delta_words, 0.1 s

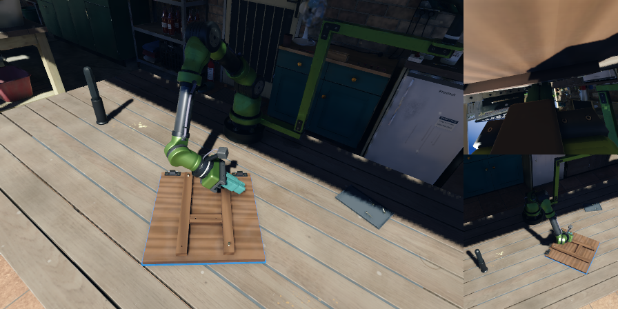R 67 561 546, 82 57 4, -4 0 100, 6. Camera 593, 5 62 78, 100 -8 0

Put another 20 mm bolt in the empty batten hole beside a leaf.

R left 1 up 10 tipleft 3 close 6
